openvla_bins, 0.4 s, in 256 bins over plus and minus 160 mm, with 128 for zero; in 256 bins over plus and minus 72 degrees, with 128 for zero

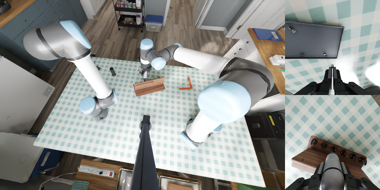R 23 -187 821, -1 41 91, 80 -55 25, 35. L -526 -278 978, -1 74 67, 94 24 -26, 2. Camera 842, 0 -42 -91

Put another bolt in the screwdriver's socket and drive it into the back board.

128 128 128 128 128 128 79 189 144 97 123 168 140 0
